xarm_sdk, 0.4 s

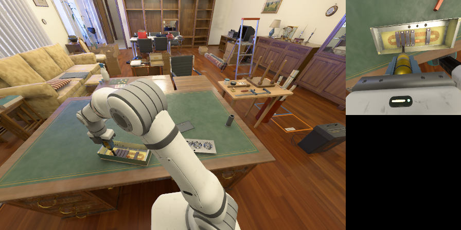R 412 446 161, 0 0 -100, -29 -96 -1, 32. Base. Camera 7 140 709, 74 -9 -66, -12 -99 0
arm.set_servo_cartesian([411.5, 446.0, 161.1, -179.7, -0.2, -16.6])
arm.set_gripper_position(251)
base.move(0.0, 0.0, 0.0)

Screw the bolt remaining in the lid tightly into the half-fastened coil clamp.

arm.set_servo_cartesian([411.7, 445.2, 158.9, -179.7, -0.2, -16.6])
arm.set_gripper_position(0)
base.move(-0.1, 0.0, 0.0)
